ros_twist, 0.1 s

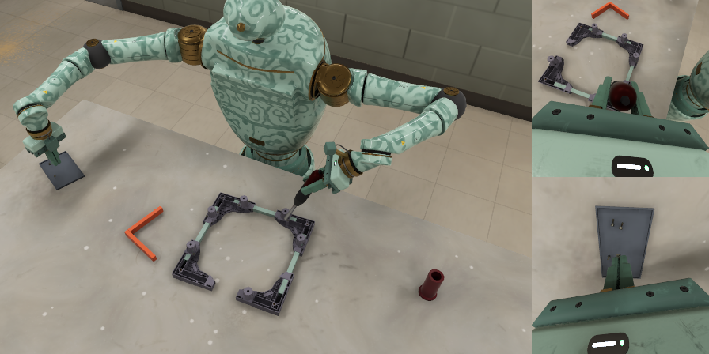R 568 -519 55, 0 0 -100, -99 16 0, 2. L 425 288 196, 27 -70 -66, -96 -27 -10, 32. Base. Camera 1201 548 1134, -60 -30 -74, -44 90 0

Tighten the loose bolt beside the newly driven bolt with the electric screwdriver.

right_twist: {linear: {x: 0.000, y: 0.000, z: 0.000}, angular: {x: 0.00, y: 0.00, z: 0.00}}
right_gripper: {position: 0.000}
left_twist: {linear: {x: 0.078, y: -0.131, z: 0.046}, angular: {x: 0.57, y: 0.29, z: -0.01}}
left_gripper: {position: 0.022}
cmd_vel: {linear: {x: 0.000, y: 0.000}, angular: {z: 0.00}}
